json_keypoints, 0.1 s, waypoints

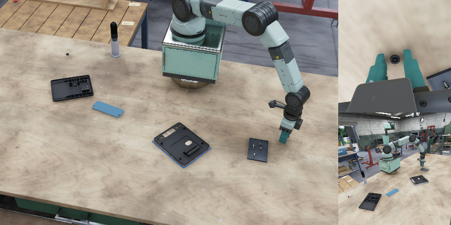R 317 443 14, 0 1 -100, 95 -33 0, 29. Camera 1547 169 1249, -71 -12 -69, -20 98 3
{"arm": {"points": [316.2, 442.0, 134.3, 293.5, 450.8, 14.3, 340.0, 434.7, 14.4]}}

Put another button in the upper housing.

{"arm": {"points": [315.7, 442.1, 131.2, 294.4, 450.7, 11.2, 338.1, 435.4, 11.3]}}
